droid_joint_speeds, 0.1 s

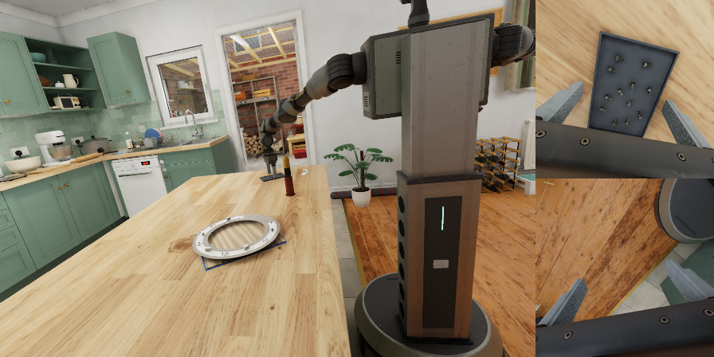R joints 91 47 -112 121 -71 -10 113, 421 -309 144, 0 0 -100, -76 65 0, 110. L joints 66 45 -101 17 -64 21 5, 493 665 25, 0 -1 -100, 90 44 0, 110. Torso joints 788. Base. Camera -1013 365 440, 94 21 -28, 17 -97 -15

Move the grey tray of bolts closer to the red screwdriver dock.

[0.00, 0.00, 0.00, -0.01, 0.00, 0.00, -0.01, 0.00, -0.06, -0.04, -0.07, 0.00, 0.14, 0.04, 0.07, 0.00, 0.000, 0.000, 0.000, 0.00]
